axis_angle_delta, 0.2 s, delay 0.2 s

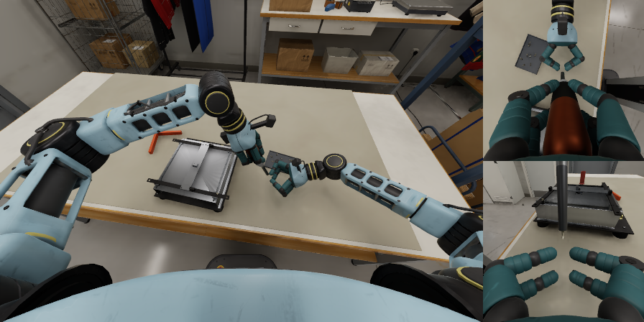R 410 -104 73, 0 91 -42, 100 0 0, 14, tips 19 -15 109, 19 15 109, -19 15 109, -19 -15 109. L 409 -43 221, -2 -42 -91, -100 1 2, 11, tips 19 14 130, 19 -13 130, -19 -4 129, -19 5 130. Base. Head 0 55. Camera 126 -1 607, 57 0 -82, 0 -100 0

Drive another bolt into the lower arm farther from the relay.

right position: 0.0 -0.4 0.1; rotation: -1.00 0.02 0.00 3.0; gripper: 0.2; thumb: 0.0 0.7 -0.4; index: 0.0 -0.9 -0.6; middle: 0.0 -0.9 -0.6; ring: 0.0 0.9 -0.6
left position: 0.0 0.5 0.8; gripper: 0.0; thumb: -0.2 -1.6 -0.7; index: 0.9 2.5 -1.3; middle: 0.5 3.3 -2.9; ring: 0.0 -2.9 -2.0
base: 0.0 0.0 0.0
